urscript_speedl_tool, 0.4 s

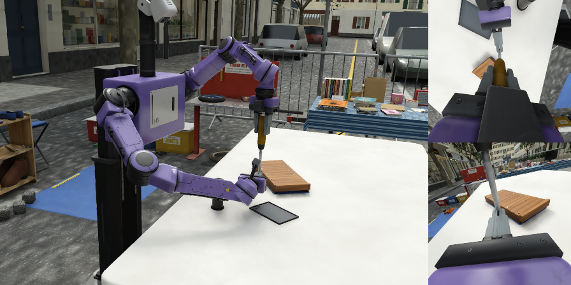R 184 545 1449, 34 8 94, 94 0 -34, 2. L 187 369 1458, 0 100 0, -79 0 61, 30. Base. Camera 1392, 1 28 96, 100 -3 0

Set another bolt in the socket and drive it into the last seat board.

speedl(in_tool([0.000, 0.000, 0.000, 0.00, 0.00, 0.00]), a=5) # right
rq_move(254) # right
speedl(in_tool([0.001, 0.001, -0.011, 0.00, 0.00, 0.00]), a=5) # left
rq_move(255) # left
set_base([0.000, 0.000, 0.000])
